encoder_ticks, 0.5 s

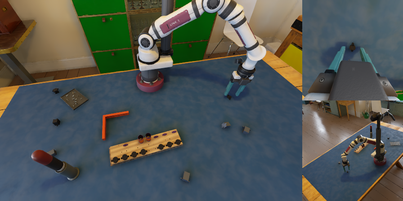R joints -62 50 85 -14 52 65, 218 416 38, 0 0 -100, -27 -96 0, 48. Camera 654 -95 614, -63 9 -77, 18 98 -3
1338,2620,3013,1889,2641,2782,48

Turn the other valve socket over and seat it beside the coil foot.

1337,2630,3011,1893,2632,2748,45
